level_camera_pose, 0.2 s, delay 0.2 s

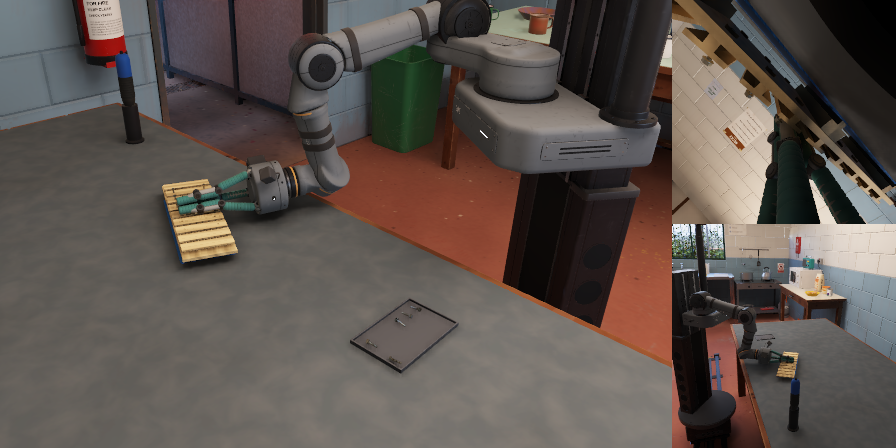R -288 563 1069, -94 7 -34, 7 100 3, 5. Base. Camera 612, 1 49 87, 100 -1 0
R428641517406507466507600503005 B500500500

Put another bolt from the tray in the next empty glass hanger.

R428641517406507466507600503020
